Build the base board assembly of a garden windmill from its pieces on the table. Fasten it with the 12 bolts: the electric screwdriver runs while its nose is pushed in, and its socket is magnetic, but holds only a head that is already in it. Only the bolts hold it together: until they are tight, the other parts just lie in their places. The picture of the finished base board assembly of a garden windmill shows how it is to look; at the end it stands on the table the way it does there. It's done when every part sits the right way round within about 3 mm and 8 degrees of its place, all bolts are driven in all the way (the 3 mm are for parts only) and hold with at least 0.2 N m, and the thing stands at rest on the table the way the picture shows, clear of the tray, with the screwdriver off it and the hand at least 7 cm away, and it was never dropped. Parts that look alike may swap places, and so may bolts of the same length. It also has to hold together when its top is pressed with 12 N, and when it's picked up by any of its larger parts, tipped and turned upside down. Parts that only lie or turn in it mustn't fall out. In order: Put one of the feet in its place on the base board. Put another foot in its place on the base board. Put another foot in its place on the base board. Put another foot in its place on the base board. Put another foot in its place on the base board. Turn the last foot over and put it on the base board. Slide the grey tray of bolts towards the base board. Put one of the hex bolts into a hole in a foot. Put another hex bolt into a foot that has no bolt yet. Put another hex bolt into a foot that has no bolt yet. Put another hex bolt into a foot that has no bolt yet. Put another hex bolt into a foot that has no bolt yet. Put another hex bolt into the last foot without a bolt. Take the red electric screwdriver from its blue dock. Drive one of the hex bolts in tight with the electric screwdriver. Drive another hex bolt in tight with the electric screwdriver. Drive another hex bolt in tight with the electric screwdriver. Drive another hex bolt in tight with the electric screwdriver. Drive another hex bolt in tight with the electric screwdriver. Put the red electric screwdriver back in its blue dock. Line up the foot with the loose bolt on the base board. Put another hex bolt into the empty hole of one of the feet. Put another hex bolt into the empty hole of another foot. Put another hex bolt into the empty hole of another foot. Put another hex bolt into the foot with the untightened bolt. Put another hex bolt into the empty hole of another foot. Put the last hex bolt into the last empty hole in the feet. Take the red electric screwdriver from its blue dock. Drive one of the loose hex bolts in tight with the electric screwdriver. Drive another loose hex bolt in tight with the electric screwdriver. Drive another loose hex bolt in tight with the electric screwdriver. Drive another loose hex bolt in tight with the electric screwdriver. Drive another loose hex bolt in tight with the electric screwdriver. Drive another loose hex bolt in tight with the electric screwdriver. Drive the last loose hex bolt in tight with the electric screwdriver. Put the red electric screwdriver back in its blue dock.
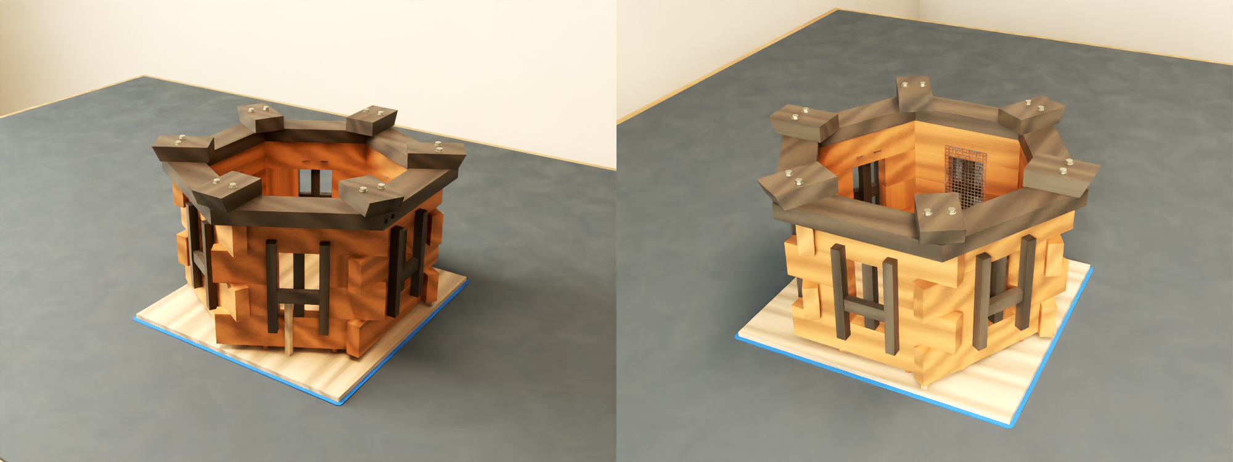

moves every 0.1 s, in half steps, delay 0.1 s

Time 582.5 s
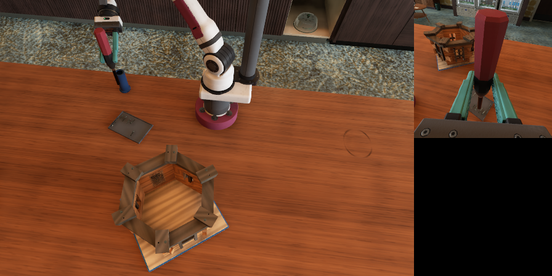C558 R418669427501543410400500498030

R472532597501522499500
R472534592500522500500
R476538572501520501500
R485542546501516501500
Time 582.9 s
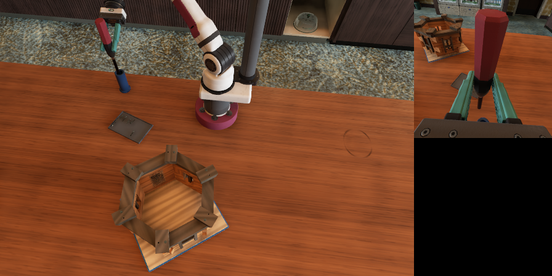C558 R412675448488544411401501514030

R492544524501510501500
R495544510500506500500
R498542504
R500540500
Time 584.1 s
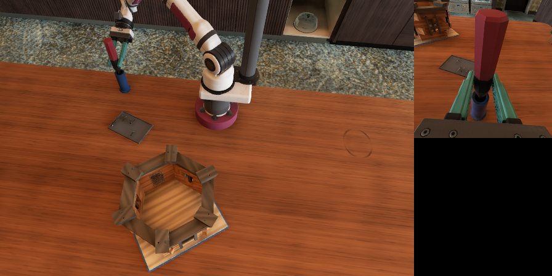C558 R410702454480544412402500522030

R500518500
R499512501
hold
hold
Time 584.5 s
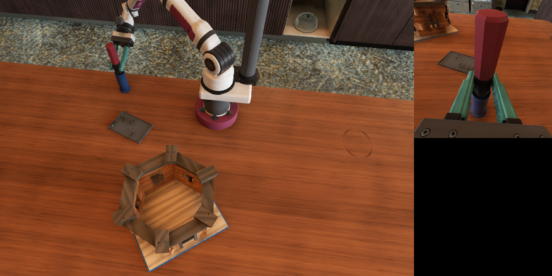C558 R410706454480544412402500522030

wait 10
R499502499501500501526
hold
hold
hold
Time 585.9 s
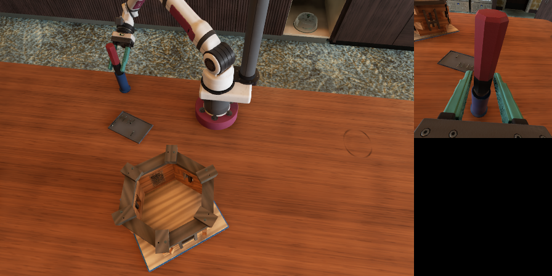C558 R410706454480544413402500522047

hold
hold
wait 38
R502500509
R506500524
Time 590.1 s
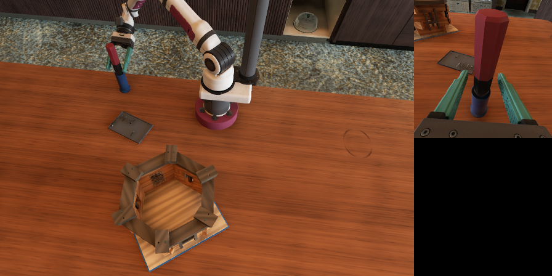C558 R410706454480544413402500522056

R508500539
R509500546
R510494550
R510482553503500497500
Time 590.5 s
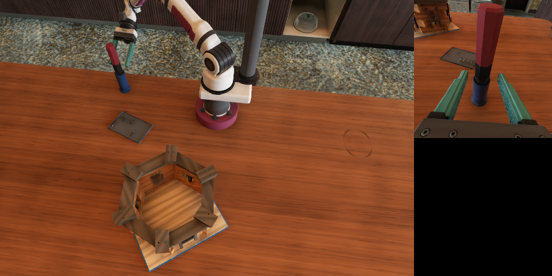C558 R411706464480544413402500522056

R511458552506498498500
R511428546507496496500
R512406532506496495500
R516398512505496493500
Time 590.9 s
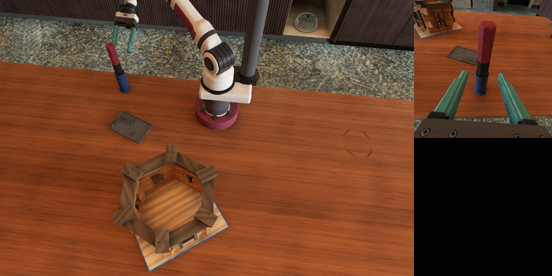C558 R414692474483549414402502520056

R522400489505494493505
R529408463505494493500
R532422440503494495500
R536440420503494495500
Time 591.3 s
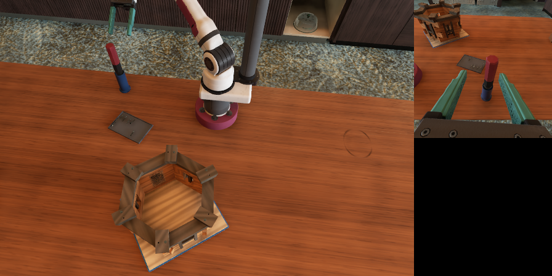C558 R419675470487553416402505518061

R538458407504494496500
R538472402506494495500
R536482399506494498500
R536488396506494498503
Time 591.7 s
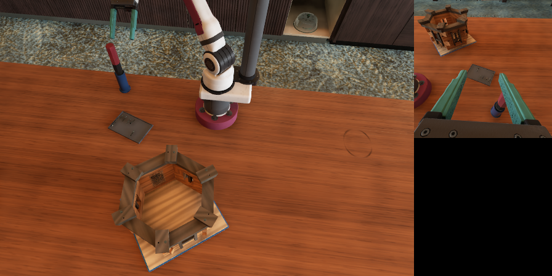C558 R426667451491557418402507516061

R535494394506496498500
R533500393507496499496
R533504393508496501500
R532508394508496501500
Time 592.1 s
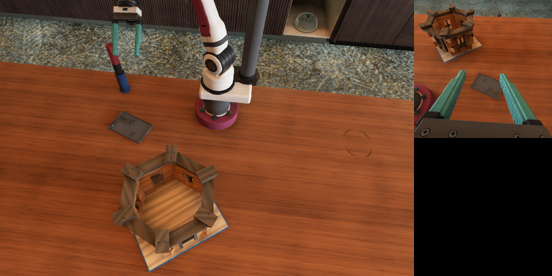C558 R434667426493562422401506514059

R535512394507496502500
R533512396507496502500
R533512396508498503500
R532514397508498503500
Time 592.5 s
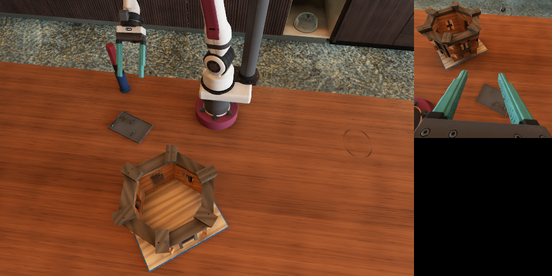C558 R440669405493567426401503512058

R533514399508498503500
R532516397508498503500
R532516397508498503500
R532516397508500503500
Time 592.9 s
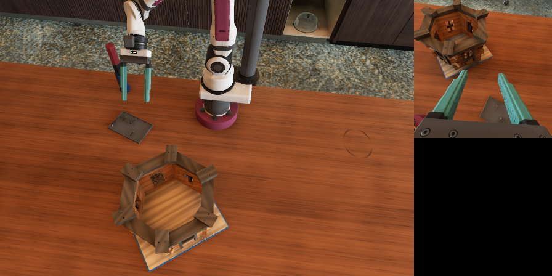C558 R446672386493572431401500510058

R532514397508500503500
R532512397508498503500
R532514397507498502500
R530514398506500500500
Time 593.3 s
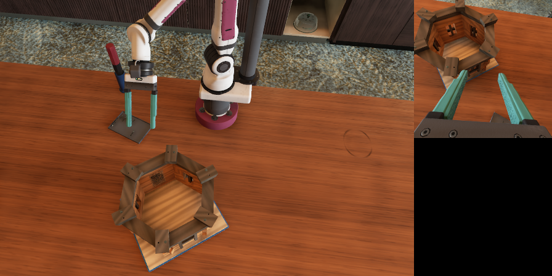C558 R452675365492577437400497509058

R530514396506500500500
R530512396506498500500
R530510396506498500500
R530510396504498499500
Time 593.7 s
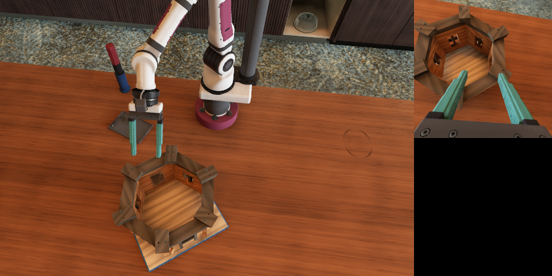C558 R457678344492581442400496508058

R532508391504498499500
R532508391504496499500
R532506391503496497500
R533506393504498496500
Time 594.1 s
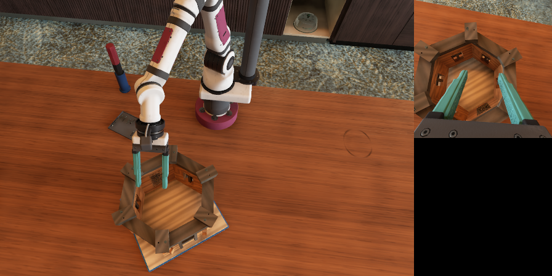C558 R463680322494584446400496506058

R532506397504498496500
R528506403503496497500
R525512419503496497500
R518520442503498497500
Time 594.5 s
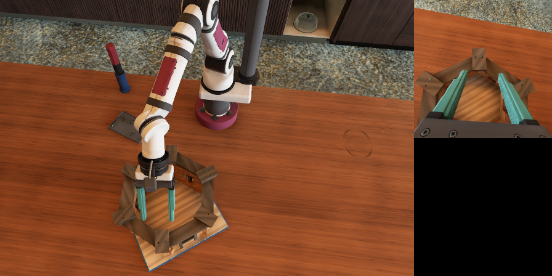C558 R469681301496587451400498504058

R511520464
hold
hold
R501500499
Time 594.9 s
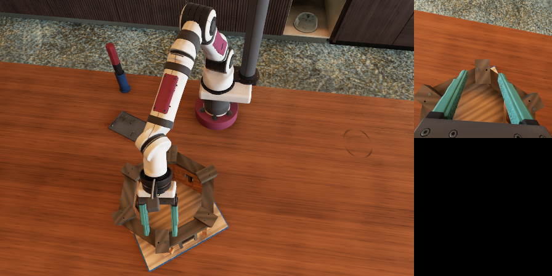C558 R470684295498588452400499504058

hold
hold
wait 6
R500500500501498501500
R500504497503494503500
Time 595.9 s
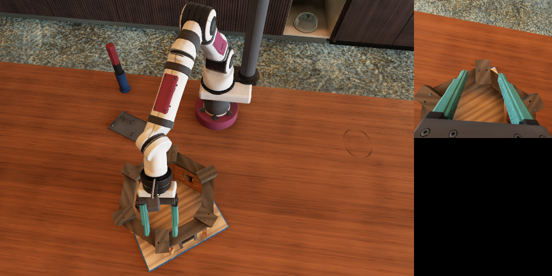C558 R470684295497587452400499503058

R500510494505490506500
R499516493507486507500
R499522490507484507500
R499526490505488506500
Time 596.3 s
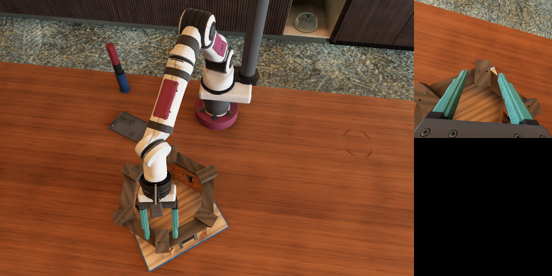C558 R470687294498589455400495495058

R501528492504494504500
R500524494501498501500
R500518494
R499514496
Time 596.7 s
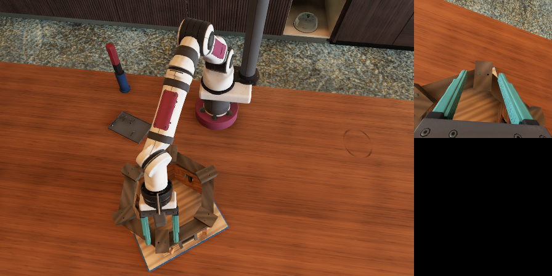C558 R470692292498590457401493491058

R500510497
hold
R500500500
hold
R500500500500500500460
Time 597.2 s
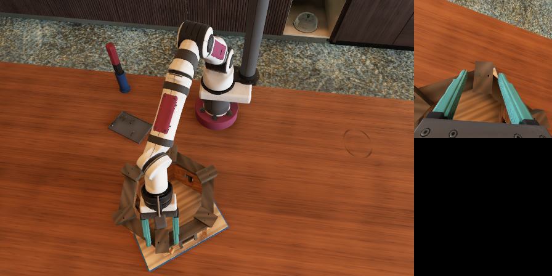C558 R470694292498590457401493491058

R500500500500500500460
R500500500500500500460
R500500500500500500460
hold
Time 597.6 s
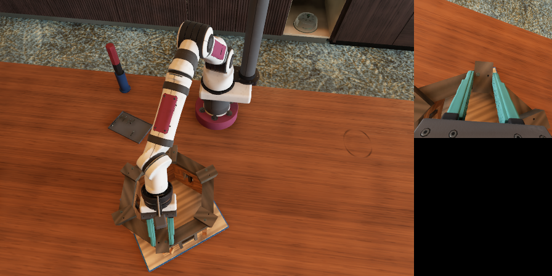C558 R470694292498590457401493491033

hold
hold
hold
hold
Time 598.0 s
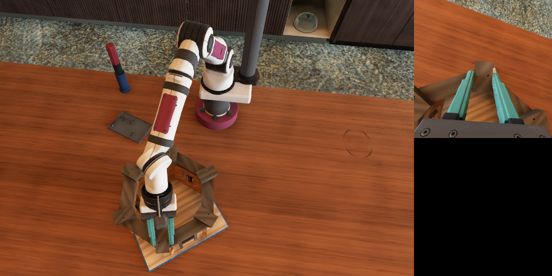C558 R470694292498590457401493491033

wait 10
R500498500
R500494500
R499494501499502499500
R499496501496506496500
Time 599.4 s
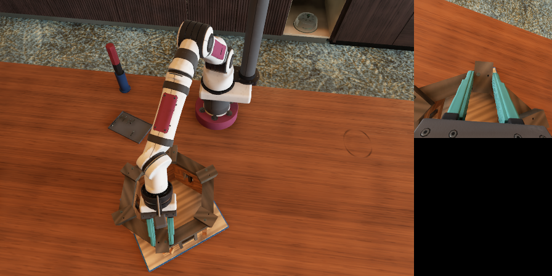C558 R470693292498590457401493491033

R499498501495510494500
R500500503492514494500
R500500503492512494500
R500500503495510494500
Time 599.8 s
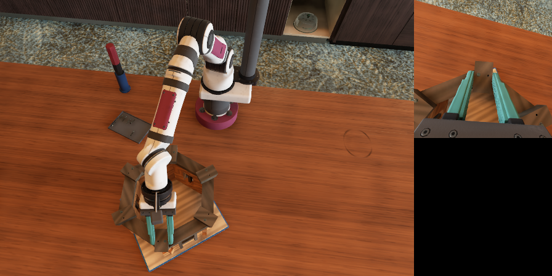C558 R470693292498588452400497499033

hold
R500500500499504499500
R500500500
hold
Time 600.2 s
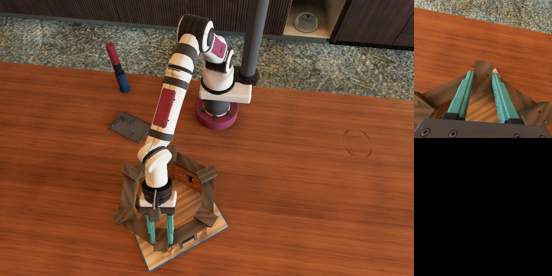C558 R470693292498587451400499503033

hold
hold
hold
hold
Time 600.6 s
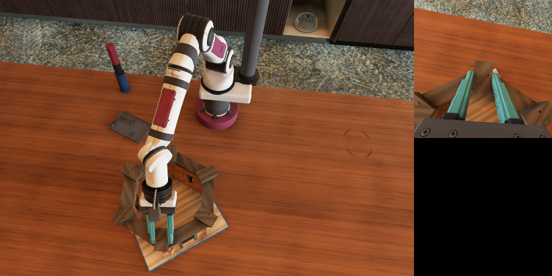C558 R470693292498587451400499503033

hold
hold
hold
hold
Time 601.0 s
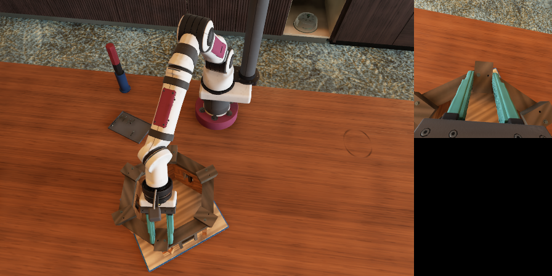C558 R470693292498587451400499503033

hold
hold
hold
hold
